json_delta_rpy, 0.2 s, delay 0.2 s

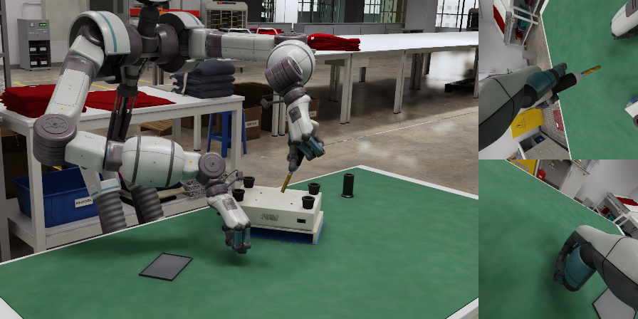R 738 -229 17, 2 5 -100, 94 -34 0, 0, tips 24 50 133, 28 66 135, 9 54 85. L 907 -71 305, 41 53 -74, -50 81 30, 0, tips 85 -118 98, 31 -49 98, 7 -50 89. Base. Camera 1757 -1418 715, -63 73 -26, 75 66 3

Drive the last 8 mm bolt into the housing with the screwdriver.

{"right": {"position": {"x": -0.5, "y": -0.5, "z": 0.6}}}
